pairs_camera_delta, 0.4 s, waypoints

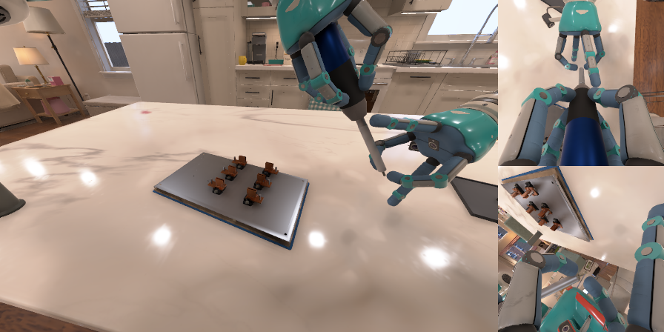R 206 10 258, -81 53 24, 12 55 -83, 14, tips 0 -14 111, 90 0 114, 0 14 111, -95 0 110. L 126 -98 216, 58 76 29, 55 -10 -83, 23, tips 0 20 121, 17 0 121, 0 -17 122, -20 0 122. Base. Camera 261, 0 -83 -56

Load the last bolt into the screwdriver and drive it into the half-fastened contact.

R: position x=+40 y=-12 z=-12 grip=-1 thumb thumb_x=+0 thumb_y=+0 thumb_z=+0 index index_x=+6 index_y=+0 index_z=-5 middle middle_x=+0 middle_y=-1 middle_z=+0 ring ring_x=-1 ring_y=+0 ring_z=-1 | L: position x=-11 y=-17 z=+1 grip=-15 thumb thumb_x=+0 thumb_y=-27 thumb_z=-18 index index_x=-39 index_y=-2 index_z=-34 middle middle_x=+1 middle_y=+39 middle_z=-34 ring ring_x=+39 ring_y=-2 ring_z=-32 | base forward=+0 left=+0 turn_left=+0.0
